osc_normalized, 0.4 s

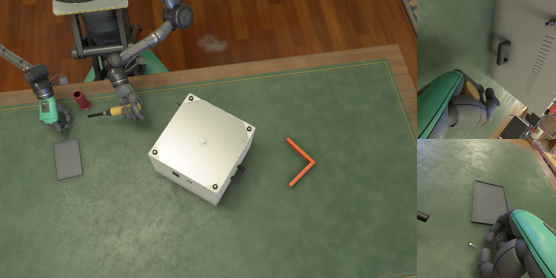R 470 -138 17, 7 30 -95, 97 -24 0, 2, tips 18 35 106, 18 60 108, 6 43 74, -10 40 66, -22 39 59. L 547 129 132, 99 0 17, -16 -35 92, 0, tips 36 -63 103, 20 -36 70, 5 -34 70, -9 -33 62, -22 -32 59. Base. Camera 1094 311 1296, -36 5 -93, 14 99 0

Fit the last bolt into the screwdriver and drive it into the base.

[0.038, 0.103, -0.093, -0.003, -0.011, 0.076, 0.97, 0.000, 0.000, 0.000, 0.000, 0.000, 0.000, 0.000, 0.000, 0.000, 0.000, 0.000, 0.000, 0.000, 0.000, 0.000, 0.000, 0.000, 0.000, -0.004, 0.008, 0.000, 1.00, 0.000, 0.000, 0.000, 0.000, 0.000, 0.000, 0.000, 0.000, 0.000, 0.000, 0.000, 0.000, 0.000, 0.000, 0.000, 0.000, 0.000, 0.000]
